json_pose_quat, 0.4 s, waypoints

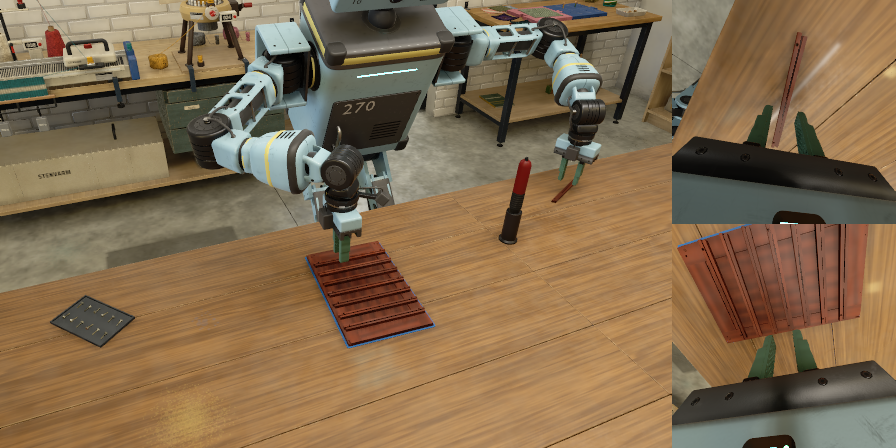R 531 -269 882, 0 1 -100, 100 -3 0, 25. L 342 531 804, 0 0 -100, 89 46 0, 32. Base. Camera 1401 -626 1604, -76 30 -57, 36 93 1
{"right": {"position": [0.531, -0.269, 0.882], "rotation": [0.004, -0.718, -0.696, -0.001], "gripper": 0.025}, "left": {"position": [0.342, 0.531, 0.804], "rotation": [0.001, 0.521, 0.854, -0.001], "gripper": 0.032}, "base": [0.000, 0.000, 0.000]}

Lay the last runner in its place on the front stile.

{"left": {"position": [0.344, 0.529, 0.772], "rotation": [0.001, 0.517, 0.856, -0.001]}}
